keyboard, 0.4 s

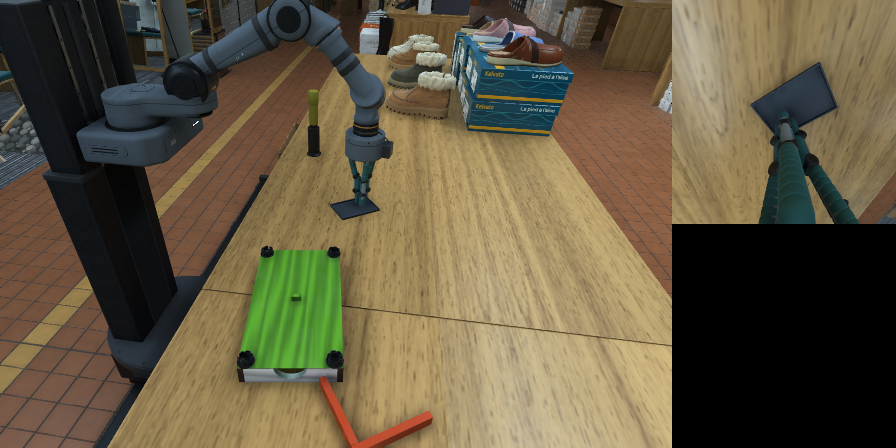R 82 595 983, 0 100 0, -79 0 -61, 6. Base. Camera 610, 1 57 82, 100 -2 0

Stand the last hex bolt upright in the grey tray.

> d6 r13 s13 q4 z2
